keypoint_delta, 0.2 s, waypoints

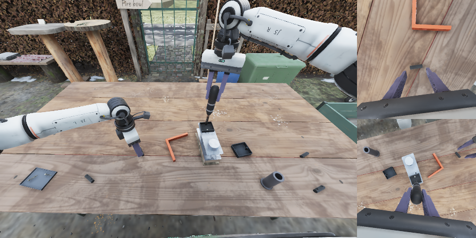R 143 297 414, 0 100 0, -93 0 38, 33. L -203 529 310, 0 100 0, 53 0 -85, 66. Base. Head -3 46. Camera 581, 0 72 69, 100 0 0

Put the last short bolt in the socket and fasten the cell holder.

R500500502490500502508500494 L500500500 E501500
